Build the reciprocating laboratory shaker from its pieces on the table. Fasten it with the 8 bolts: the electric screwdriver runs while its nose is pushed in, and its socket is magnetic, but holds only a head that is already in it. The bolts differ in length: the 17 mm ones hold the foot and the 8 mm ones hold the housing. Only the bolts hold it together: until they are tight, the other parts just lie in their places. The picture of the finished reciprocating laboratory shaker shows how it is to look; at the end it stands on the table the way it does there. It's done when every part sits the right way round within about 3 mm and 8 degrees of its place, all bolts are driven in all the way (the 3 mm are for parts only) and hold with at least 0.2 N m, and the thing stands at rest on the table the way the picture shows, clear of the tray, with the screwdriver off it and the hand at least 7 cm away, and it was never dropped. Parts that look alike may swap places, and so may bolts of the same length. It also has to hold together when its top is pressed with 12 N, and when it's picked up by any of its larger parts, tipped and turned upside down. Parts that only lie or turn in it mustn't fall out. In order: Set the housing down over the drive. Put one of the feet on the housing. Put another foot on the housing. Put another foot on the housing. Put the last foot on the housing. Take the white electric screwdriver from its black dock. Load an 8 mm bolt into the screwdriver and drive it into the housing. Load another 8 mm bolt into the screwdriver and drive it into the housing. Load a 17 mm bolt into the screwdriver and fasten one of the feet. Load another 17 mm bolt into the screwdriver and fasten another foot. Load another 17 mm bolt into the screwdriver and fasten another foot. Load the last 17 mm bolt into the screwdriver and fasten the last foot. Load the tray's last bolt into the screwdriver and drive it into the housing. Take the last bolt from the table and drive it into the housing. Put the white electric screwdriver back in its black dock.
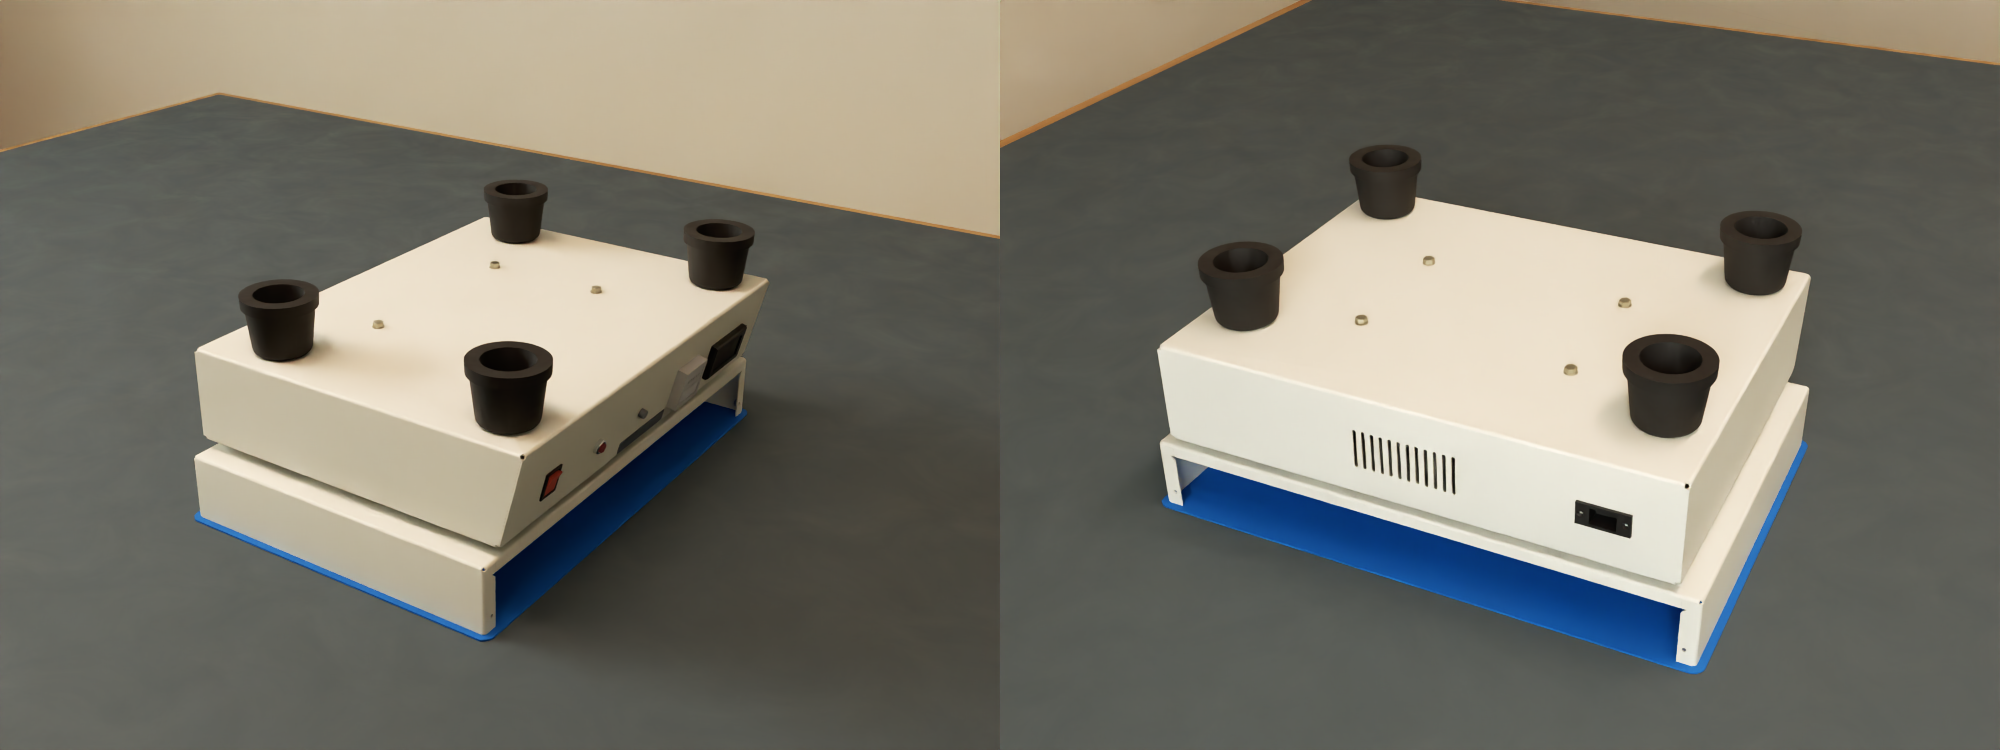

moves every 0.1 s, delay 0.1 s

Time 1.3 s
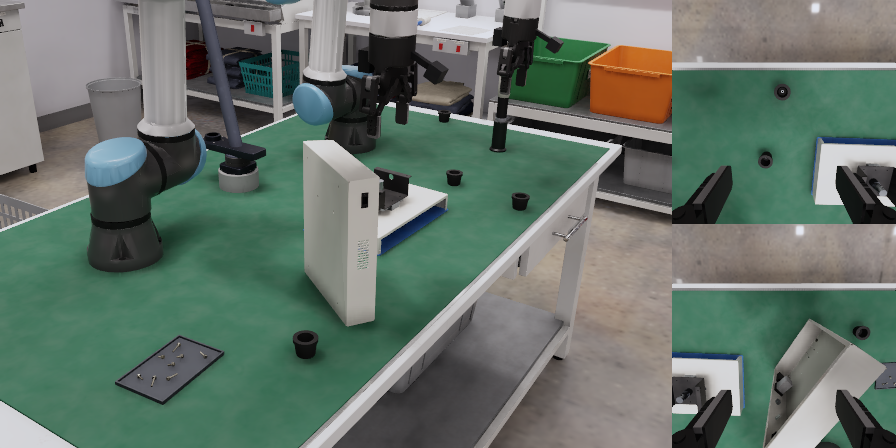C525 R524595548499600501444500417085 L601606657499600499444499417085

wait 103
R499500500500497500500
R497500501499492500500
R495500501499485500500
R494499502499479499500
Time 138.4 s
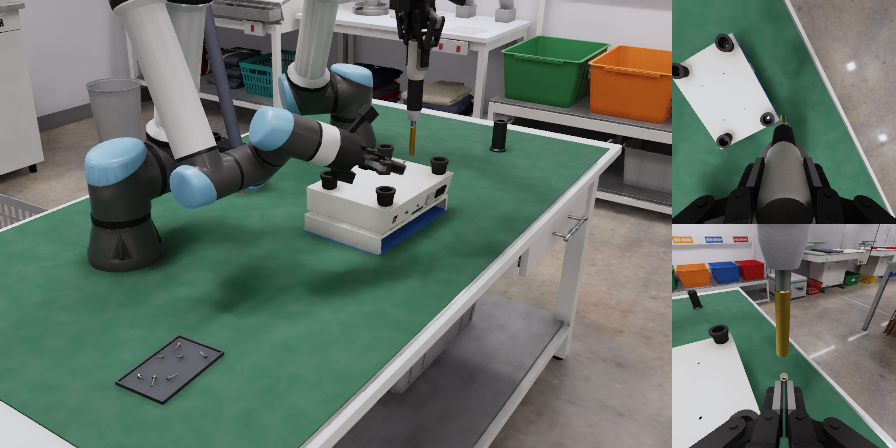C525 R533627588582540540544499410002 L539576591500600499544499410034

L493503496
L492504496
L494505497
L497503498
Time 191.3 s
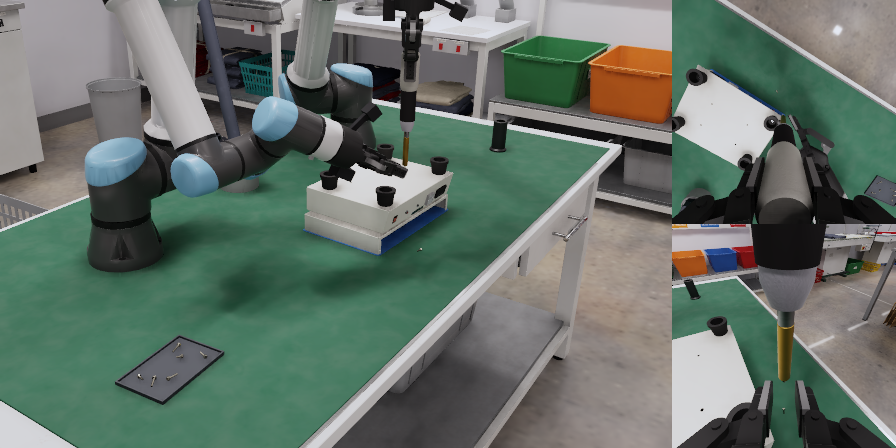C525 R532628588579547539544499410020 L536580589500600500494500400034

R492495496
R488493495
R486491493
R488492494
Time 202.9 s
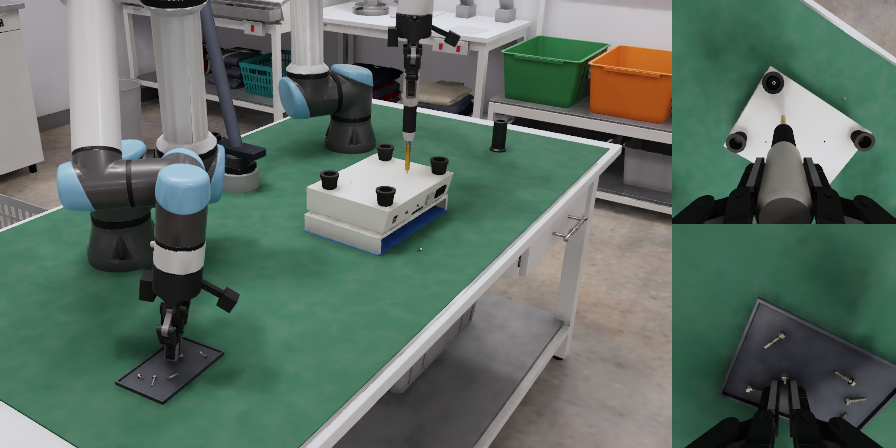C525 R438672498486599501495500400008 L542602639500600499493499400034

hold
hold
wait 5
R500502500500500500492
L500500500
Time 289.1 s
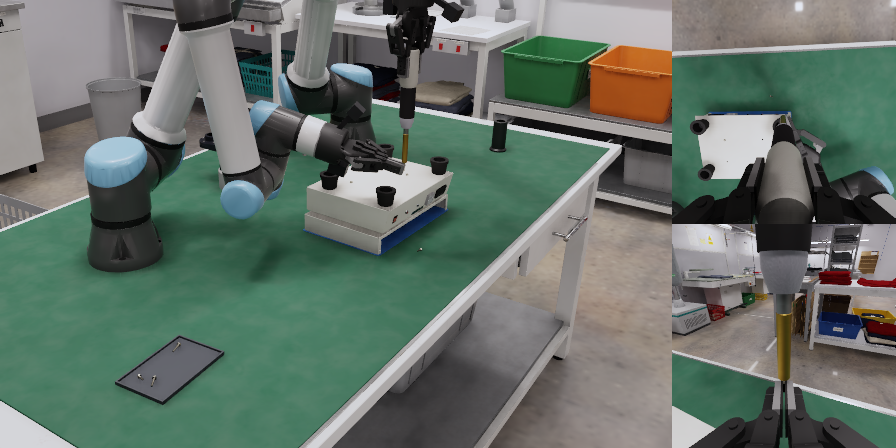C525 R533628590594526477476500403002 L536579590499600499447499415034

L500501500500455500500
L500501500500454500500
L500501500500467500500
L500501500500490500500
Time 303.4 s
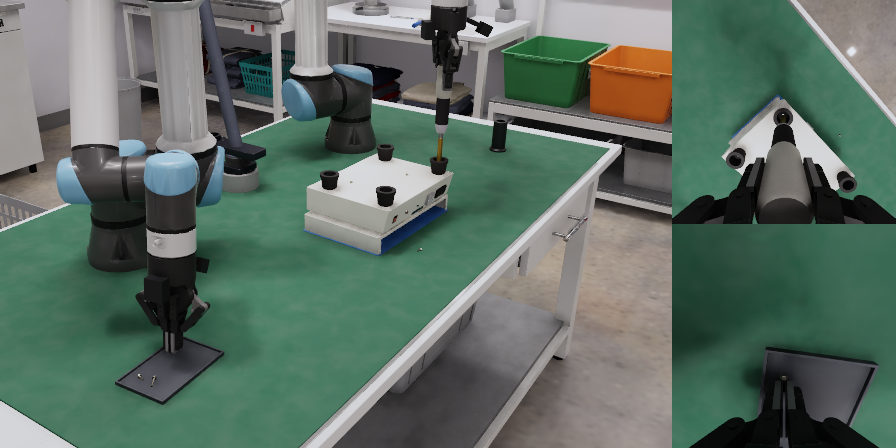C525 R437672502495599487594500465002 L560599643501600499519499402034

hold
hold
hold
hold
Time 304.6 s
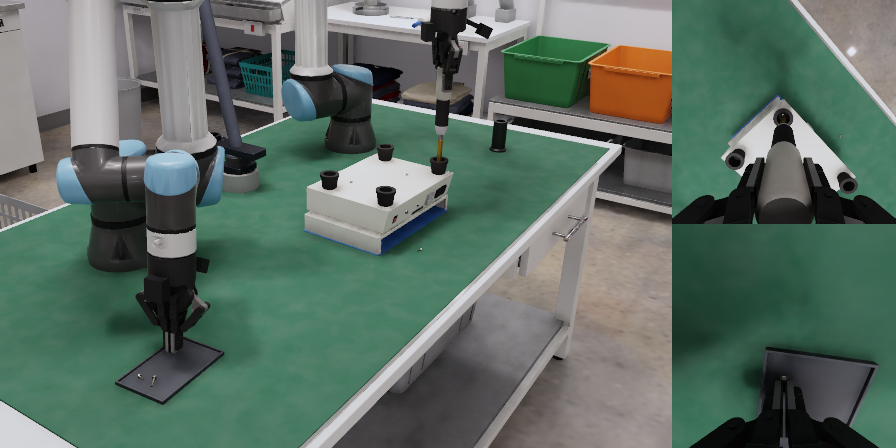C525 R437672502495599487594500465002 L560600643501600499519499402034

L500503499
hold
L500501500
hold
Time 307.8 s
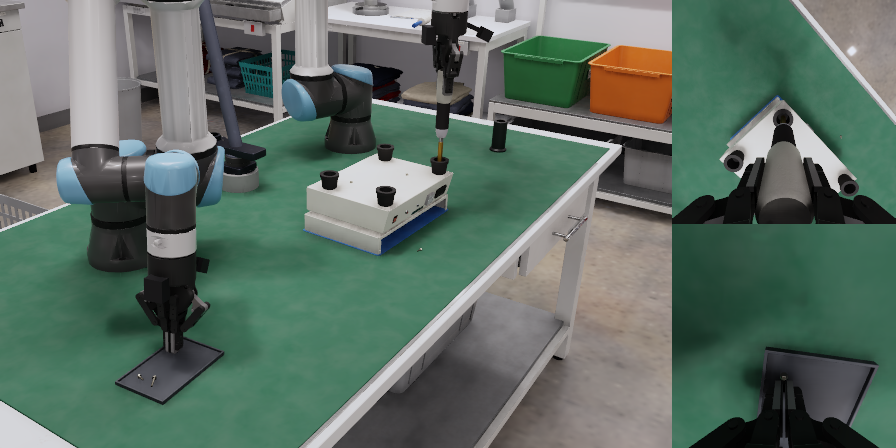C525 R437672502495599487594500465002 L561601643500600499519499402034

hold
L500505500
hold
L500505500
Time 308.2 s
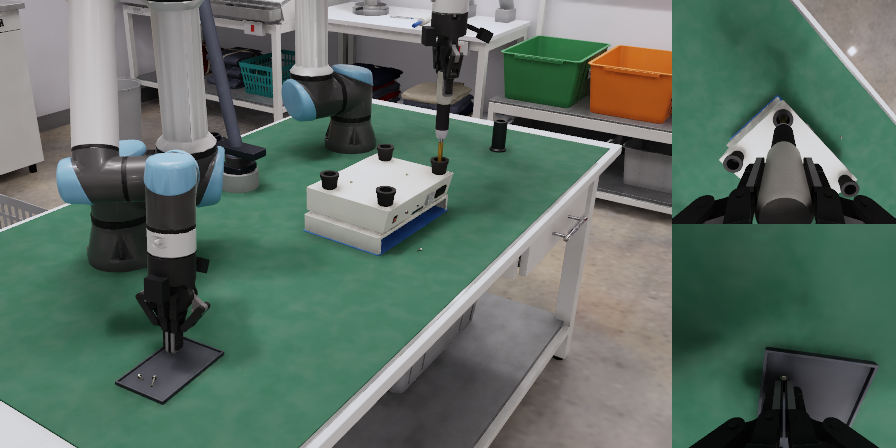C525 R437672502495599487594500465002 L561602643500600499519499402034

L500506501
hold
hold
L499506500501500500500
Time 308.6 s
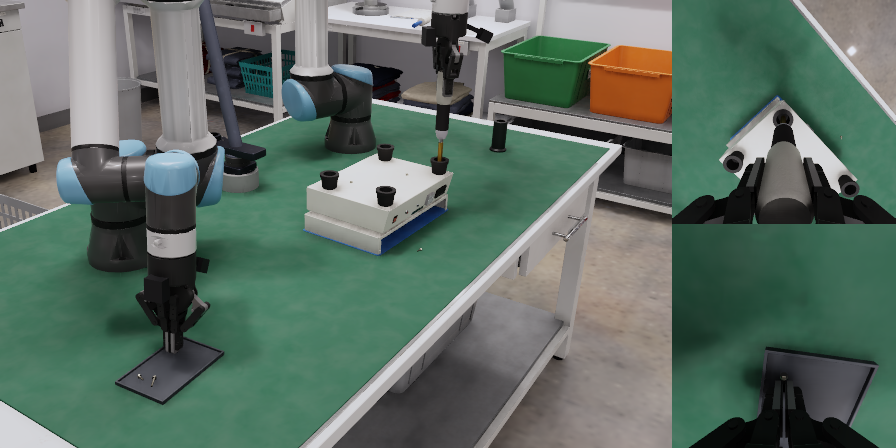C525 R437672502496599487594500465002 L561602643500600499519499402034

hold
hold
L500506501
hold
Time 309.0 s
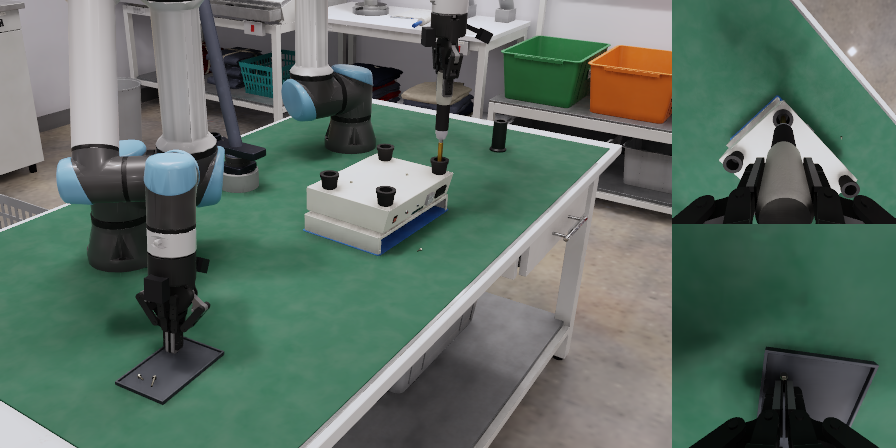C525 R437672502496599487594500465002 L561602643500600499519499402034

hold
L499507501
hold
hold
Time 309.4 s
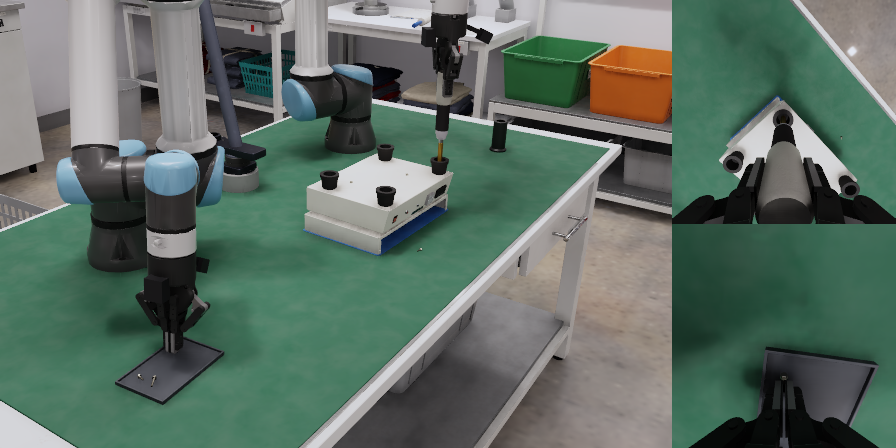C525 R437672502496599487594500465002 L561602643500600499519499402034

L500506501
hold
hold
L499506500
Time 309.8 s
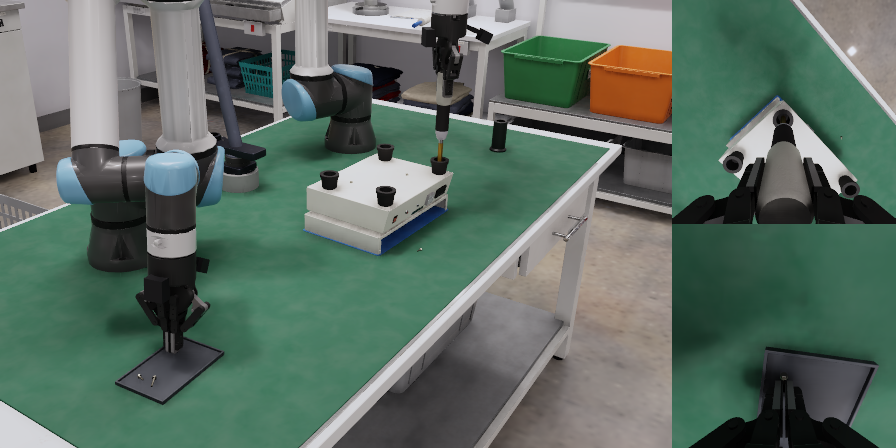C525 R437672502496599487594500465002 L561602643500600499519499402034

hold
L500506501500500501500
L500506501
hold
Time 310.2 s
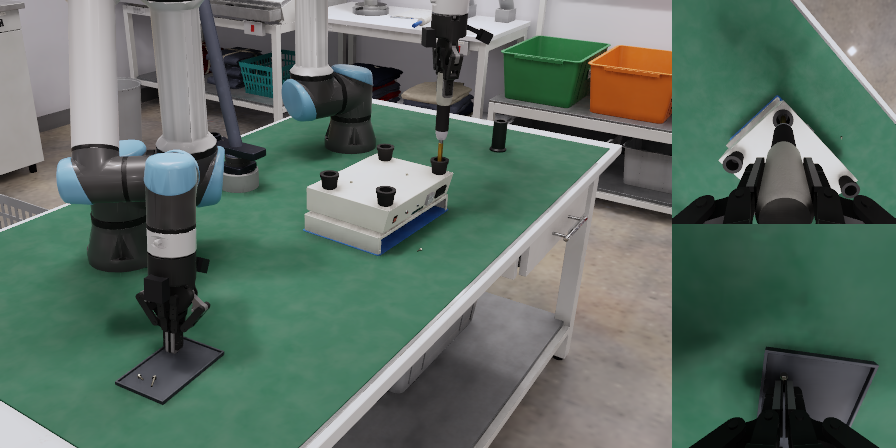C525 R437672502496599487594500465002 L561602643500600499519499402034

L499507500
hold
L499506501
L499506501500500500500
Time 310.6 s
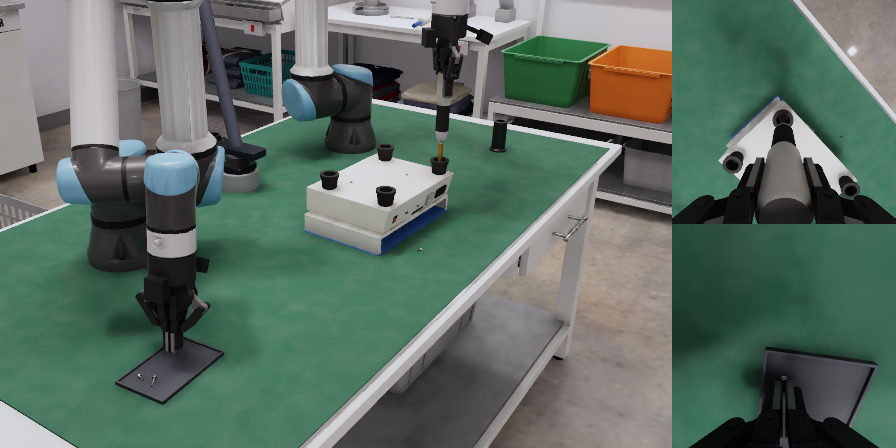C525 R437672502495599487594500465002 L561603643500600499519499402034

hold
hold
L500506500
hold
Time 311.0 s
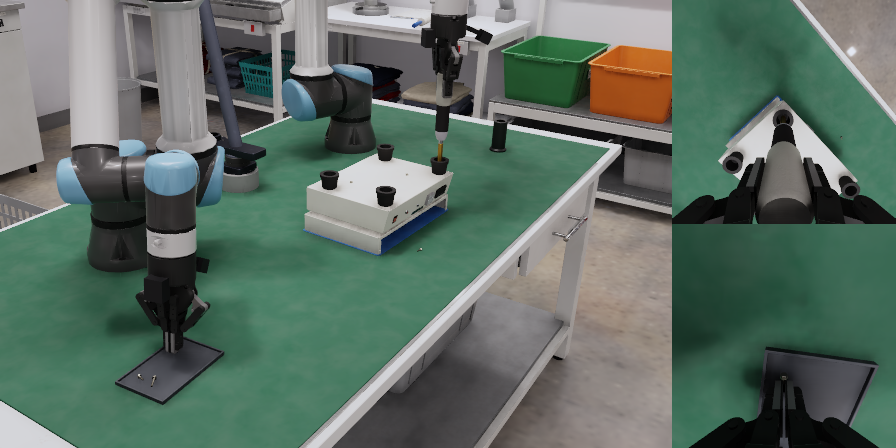C525 R437672502496599487594500465002 L561603643500600499519499402034

hold
hold
L499506501
hold
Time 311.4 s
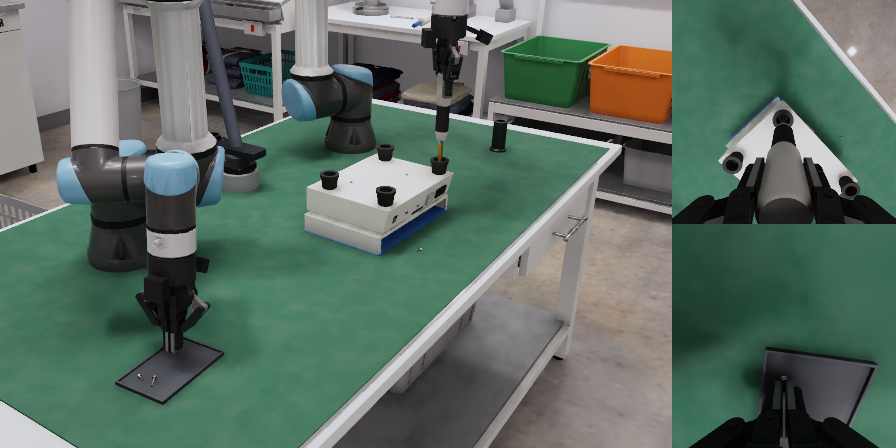C525 R437672502496599487594500465002 L561603643500600499519499402034

L500506500
L500506500
hold
hold
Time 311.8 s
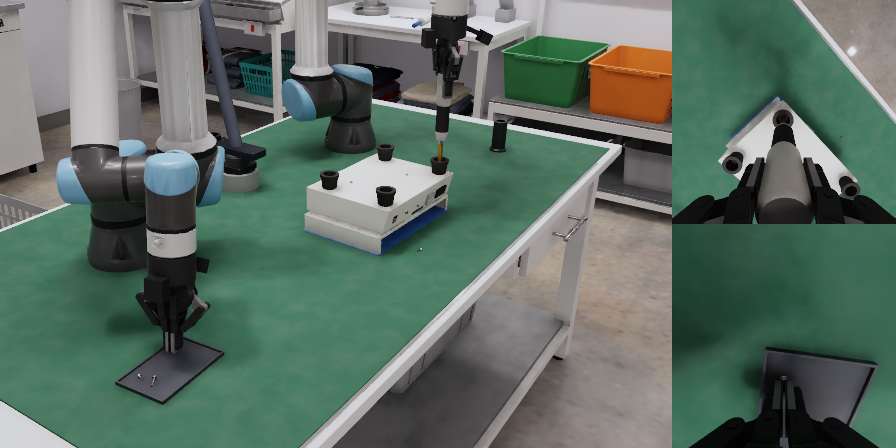C525 R437672502496599487594500465002 L561603643500600499519499402034

hold
hold
L500506500
hold
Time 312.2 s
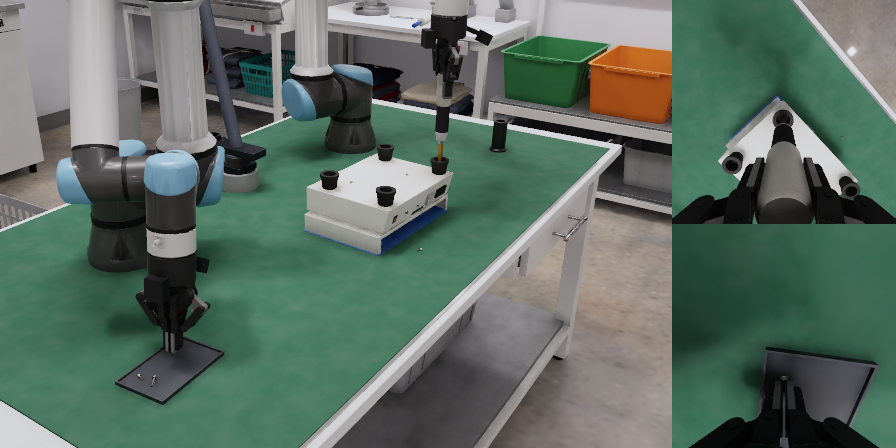C525 R437672502496599487594500465002 L561603643500600499519499402034

hold
L499506501
hold
hold
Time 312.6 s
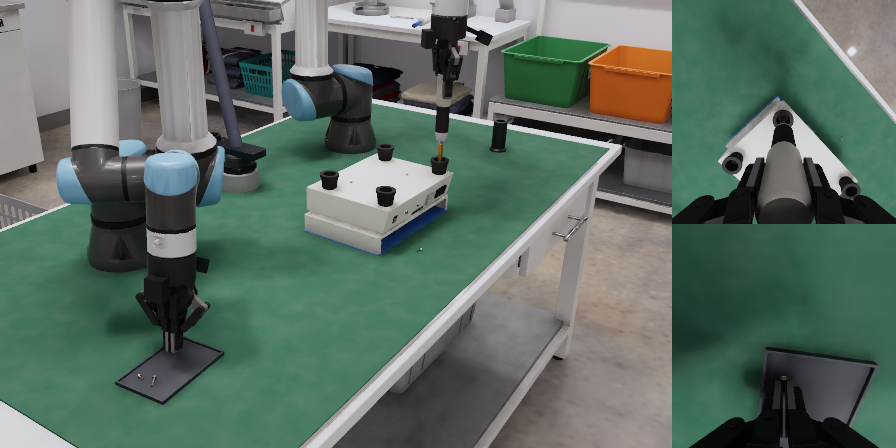C525 R437672502496599487594500465002 L561603643501600499519499402034

L500506500
hold
hold
hold
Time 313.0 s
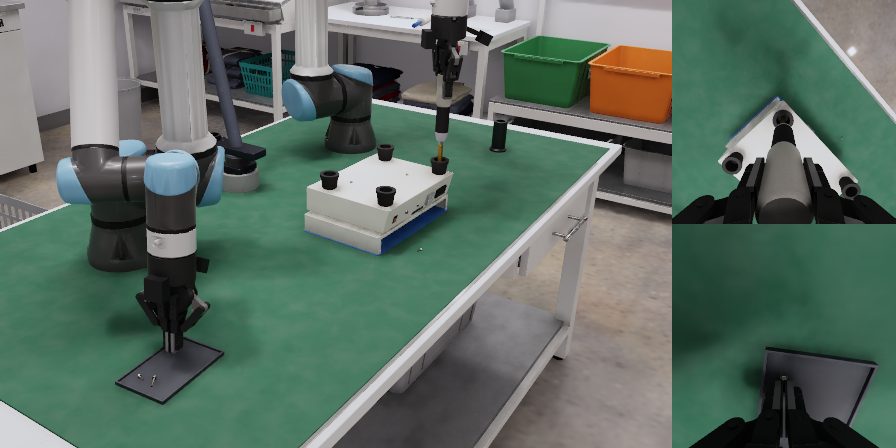C525 R437672502496599487594500465002 L561603643500600499519499402034

hold
L499506500
hold
L500506501
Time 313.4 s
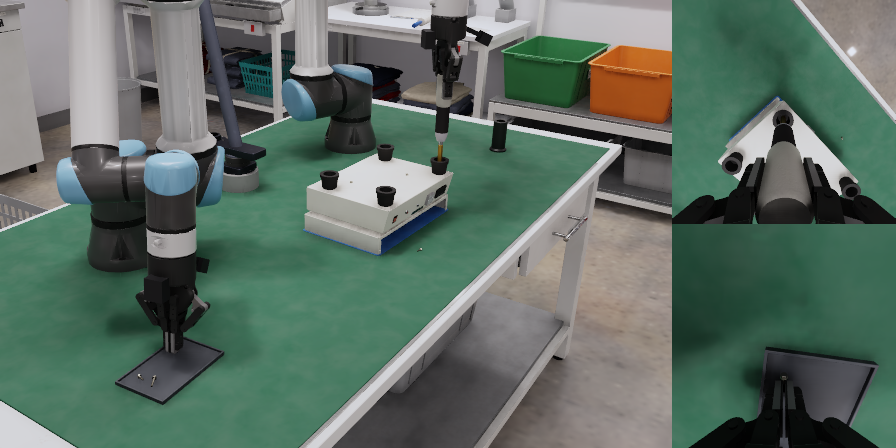C525 R437672502496599487594500465002 L561603643501600499519499402034

hold
hold
L499506500501500500500
hold
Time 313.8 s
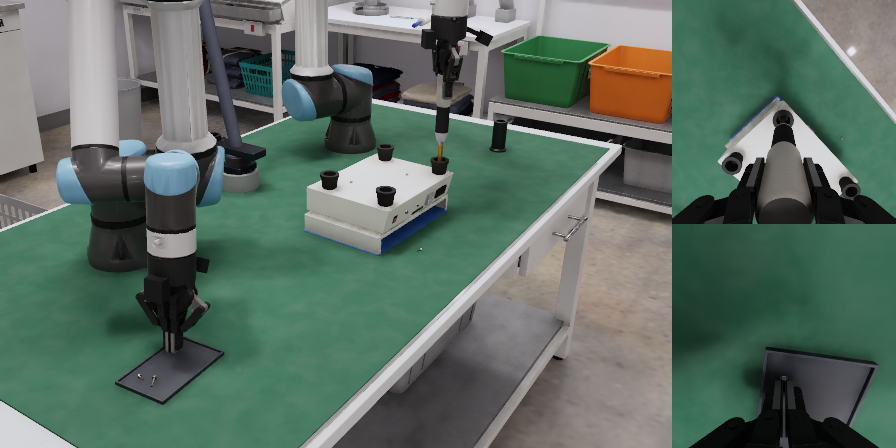C525 R437672502496599487594500465002 L561603643500600499519499402034

hold
hold
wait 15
R500500500
R500497499 L500504500
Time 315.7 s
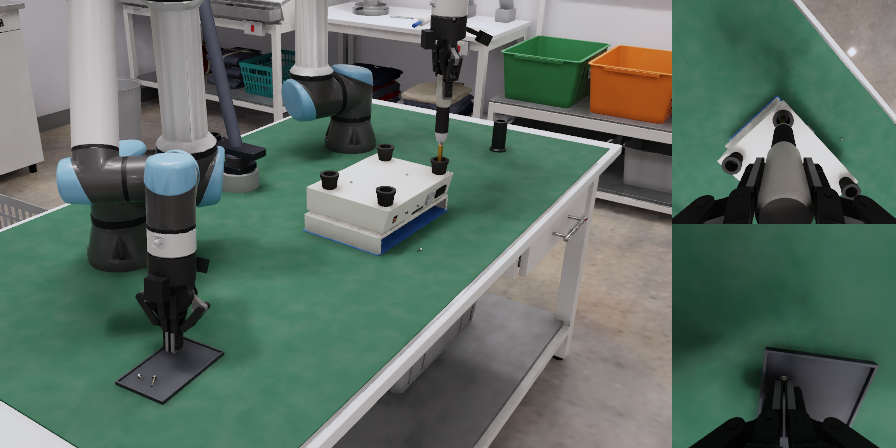C525 R437672502495599487594500465002 L561603643501600499520499402034

R500493499 L500499500
R501487501500500499500 L499492500
R506483504501501498500 L499485500
R514481508503503496500 L499474497
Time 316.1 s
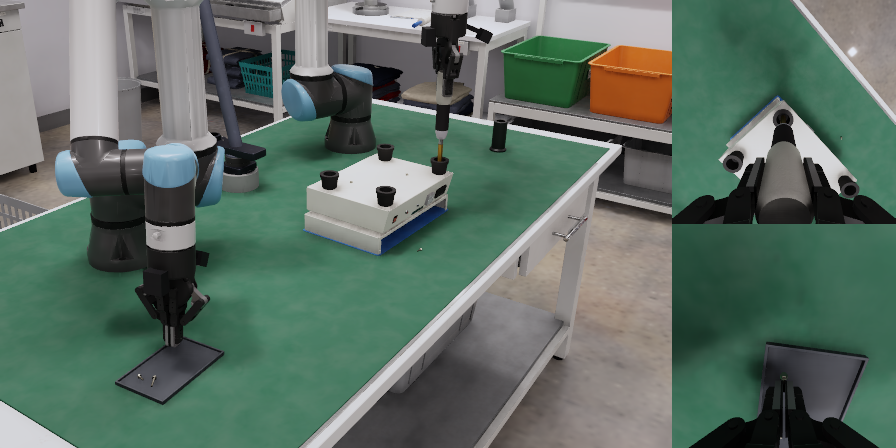C525 R438668503497599487594499465002 L560601643500600499520499402034

R523481513505504492500 L498469490500499500500
R533483518506505489500 L494471481500497500500
R541486521508507487500 L490475471500495500500
R545487523509508485500 L487478461500494500500
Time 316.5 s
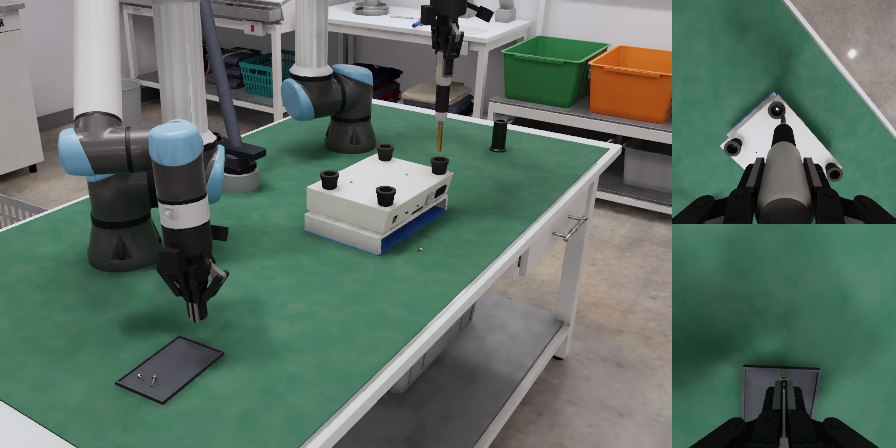C525 R449660509508600494590490458002 L559589637501600499523499403034

R546488523510507485500 L485482455500494500500
R546487524511507485500 L483485453499494501500
R545487524511507485500 L483486453499493501500
R545486525511507485500 L484484453499493500500
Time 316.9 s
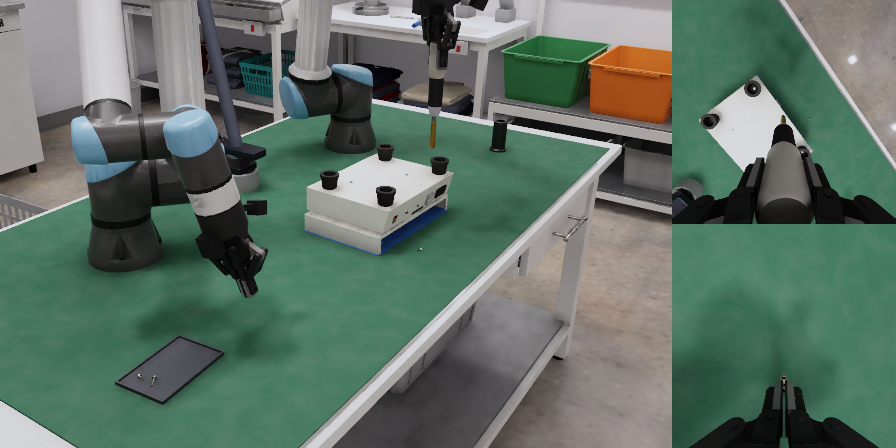C525 R469654520528596506581480445002 L552581617501600500532500405034

R545486525512507485500 L484484454499493500500
R545486525513507485500 L483486458499494501500
R544487526513506485500 L483491464500495501500
R541487529513506486500 L485497473500497500500
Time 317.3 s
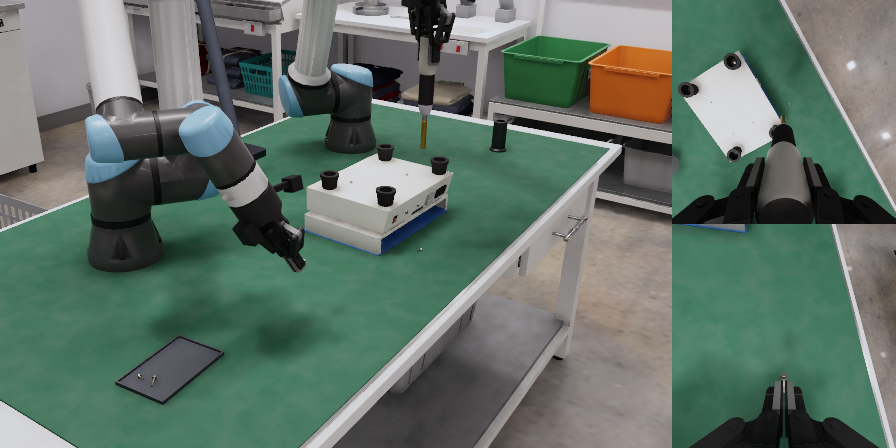C525 R489648531548586518570475433002 L545575598501600500541499409034

R537487533514506486500 L487501481500498500500
R534485538514506486500 L491502490
R530484540514505486500 L494502496
R527483541514505487500
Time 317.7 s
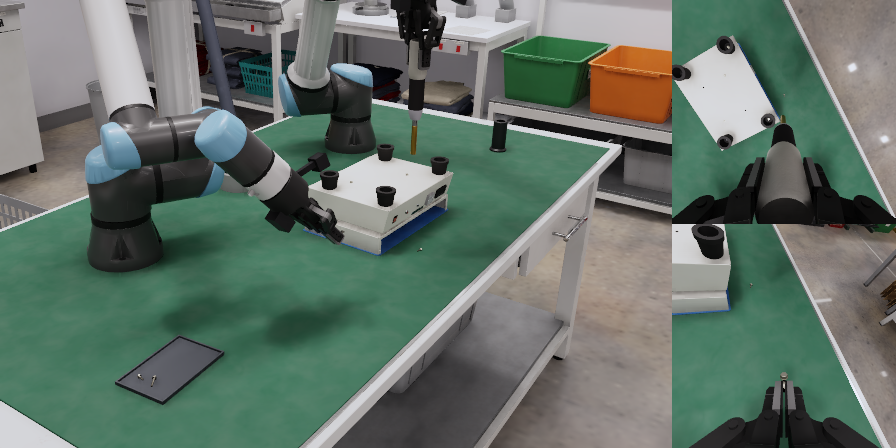C525 R504642546565571528558477422002 L540576591501600500544500410034

R526483543515505487500
R526483543515504487500
R526483543515503487500
R525484543516503487500
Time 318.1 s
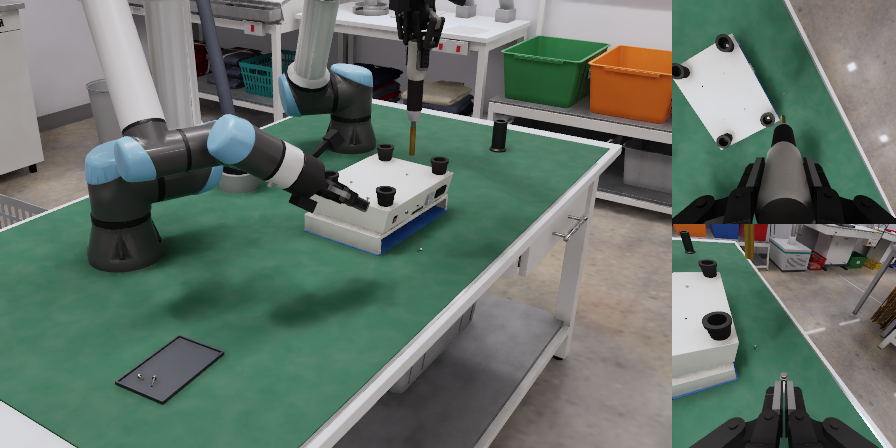C525 R516634564578552535549485414002 L539576591501600500544500410034

R524486541515502488500
R523488538513501489500
R522492534511500490500
R520496526509500493500
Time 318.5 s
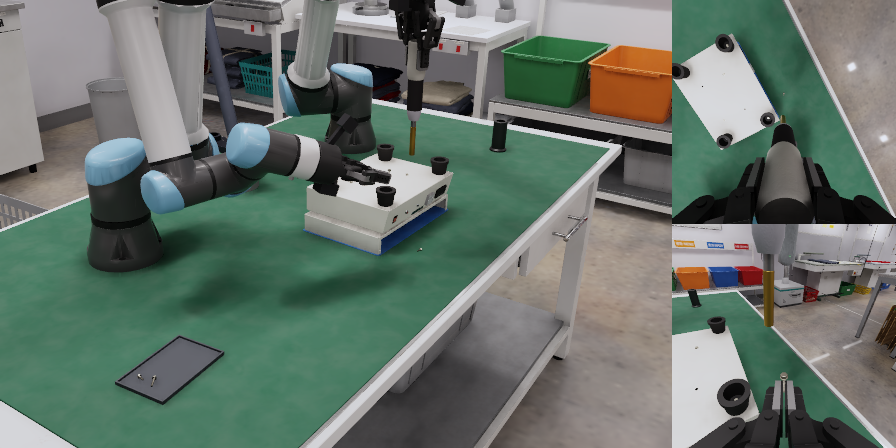C525 R526628581585533540544496410002 L539576591501600500544500410034

R516499517506500495500
R511501509
R507502505
hold
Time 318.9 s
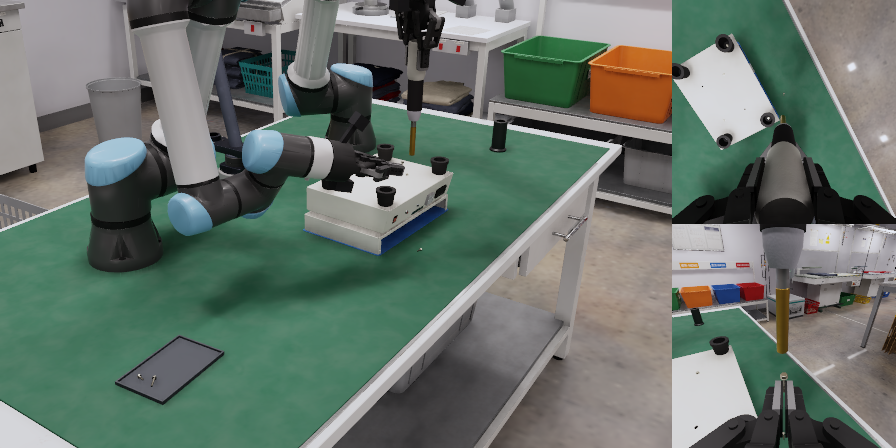C525 R532628588587527542543500410002 L539576591501600500544500410034

hold
hold
hold
hold
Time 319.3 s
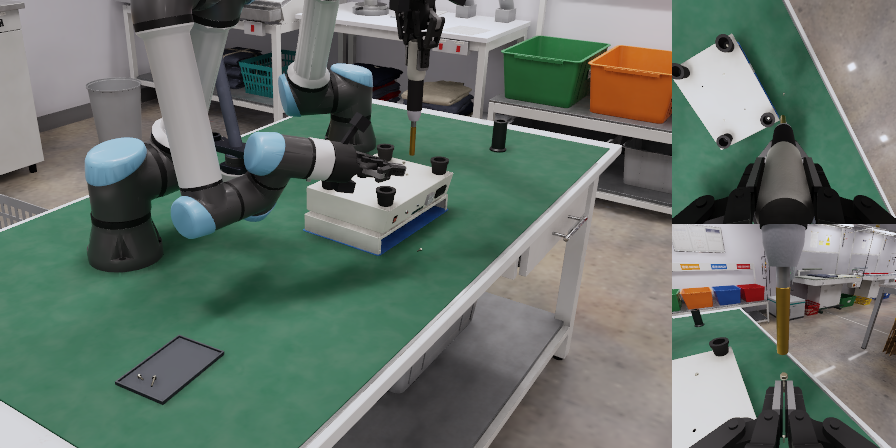C525 R533628588587526542544500410002 L539576591501600500544500410034

R500500500
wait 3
L499500500
L497501499
L494501497
L492502495
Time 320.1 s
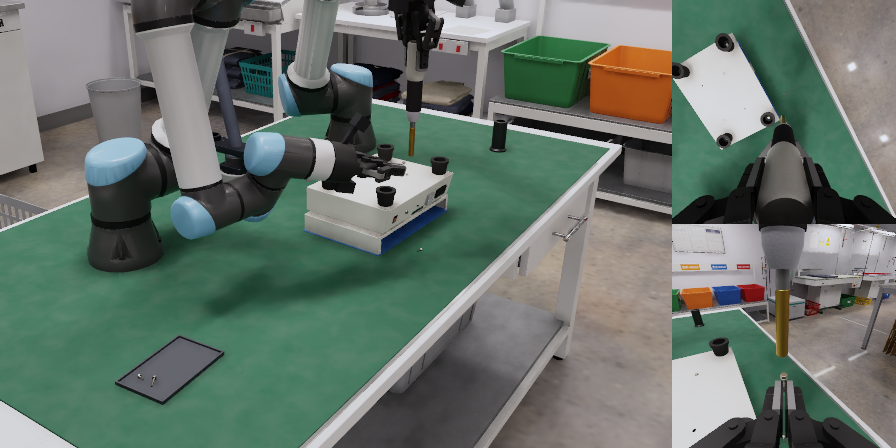C525 R533628588587526542544500410002 L539576591501600500544500410034

L491503495
L493503497
L497503499
L500503500
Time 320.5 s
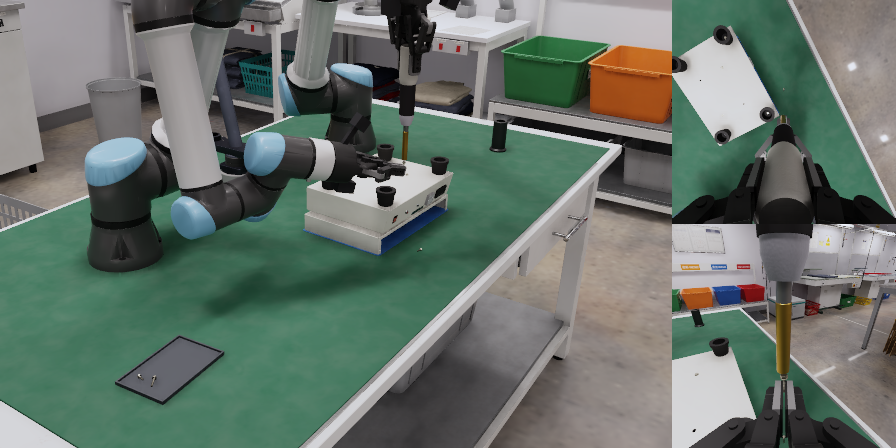C525 R533628588587526542544500410002 L535578589501600500544500410034

hold
L500500500
hold
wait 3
L500500500499502500500
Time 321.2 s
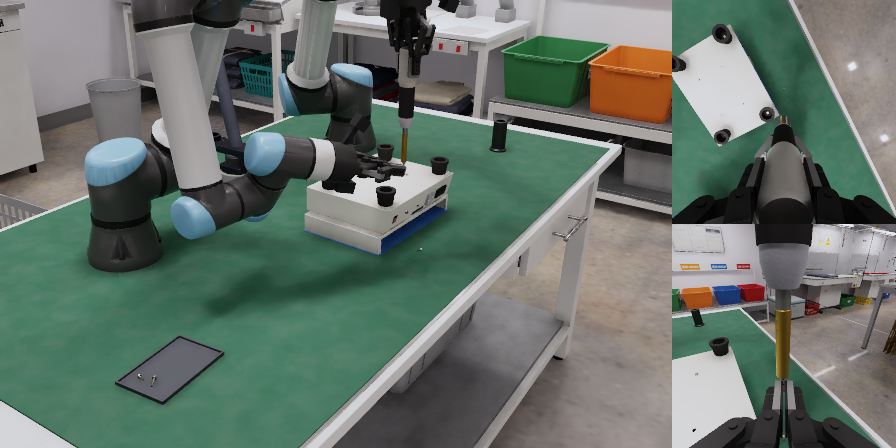C525 R533628588587526542544500410002 L535579589501600500544500410034

L501501499499506501500
L502501500500509501500
L501501501500510500500
L500501502500509499500
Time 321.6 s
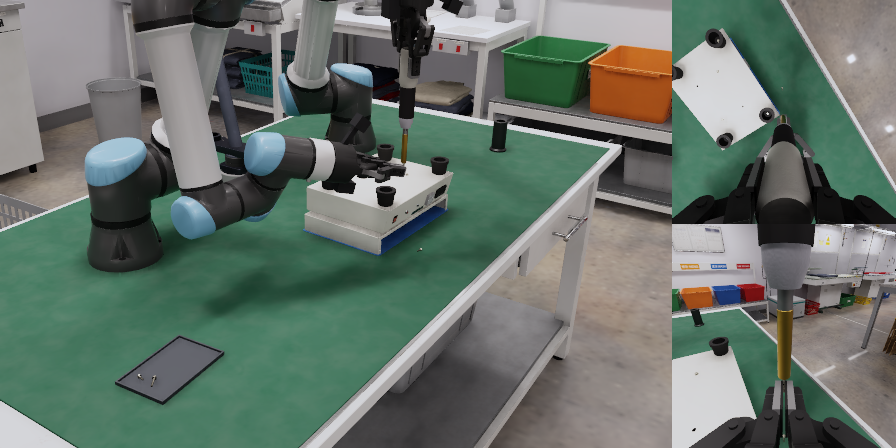C525 R533628588587526542544500410002 L536579589500600499535500406034

L499501502500509500500
L498500501500510500500
L497500499501510500500
L498500498501510501500
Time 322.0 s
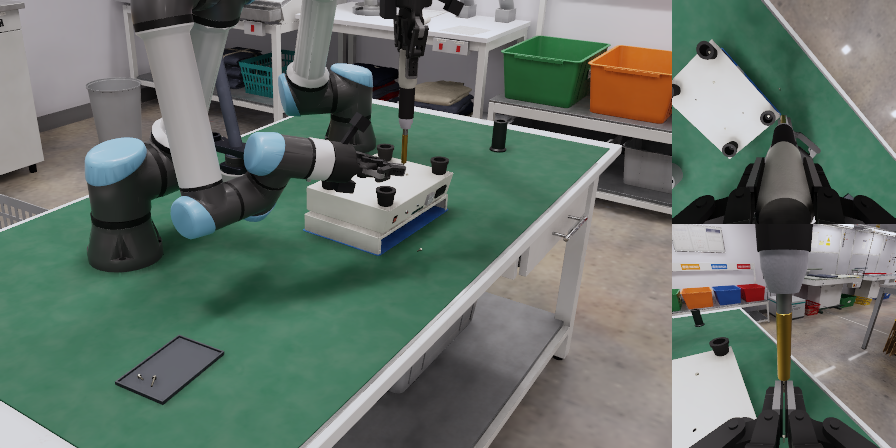C525 R533628588587526542544500410002 L535579589501600499521499402034

L499500498501510501500
L500500498500509501500
L502501498500509501500
R500499500 L503501500500509501500
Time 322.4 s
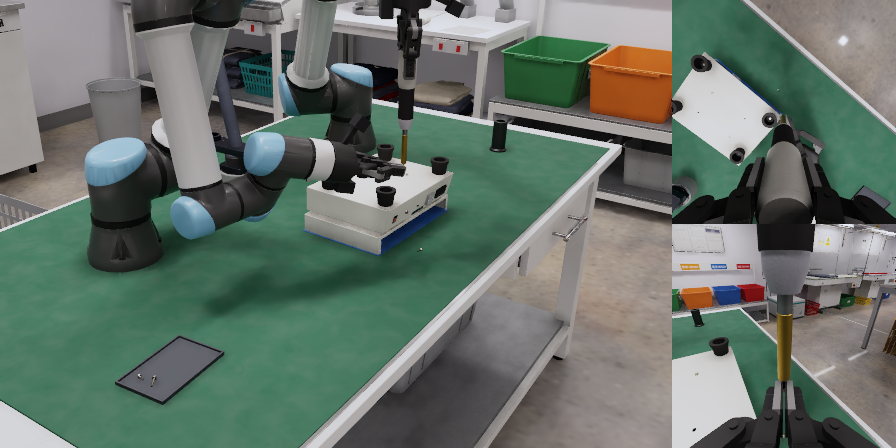C525 R533628588587526542544500410001 L535579589501600500506500400034

L503500501499510501500
L501500503499510500500
L500500503500509500500
L498500503501509499500
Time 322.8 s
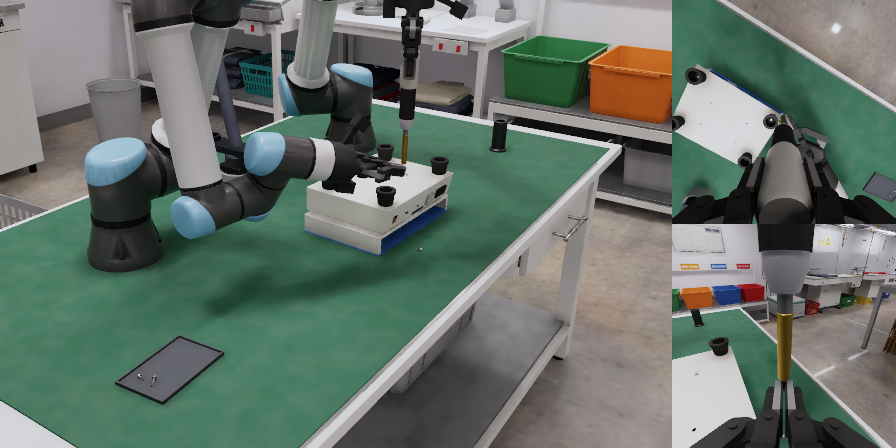C525 R533628588587526542544500410002 L536579589499600499491499400034

L497500501501510500500
L497500500501505500500
L500501498501497501500
L501500498501482501500
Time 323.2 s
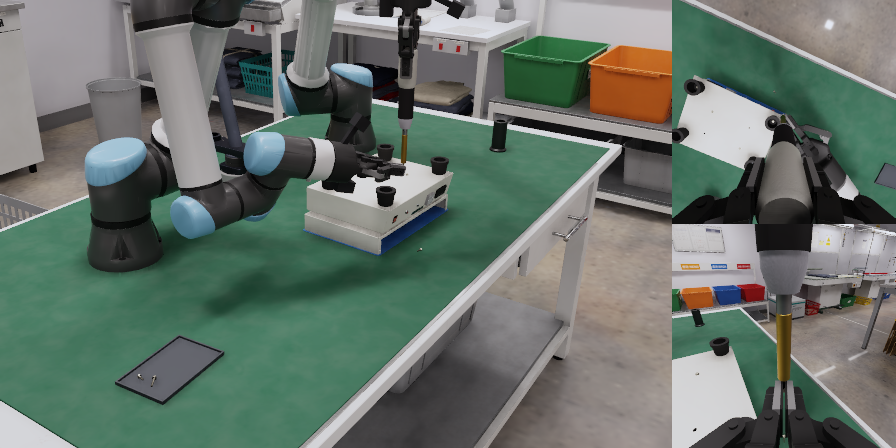C525 R533628588587526542544500410002 L535579589500600499482499402034

L501500499500466501500
L500500500500457500500
L500500500500455500500
L500500500499455500500
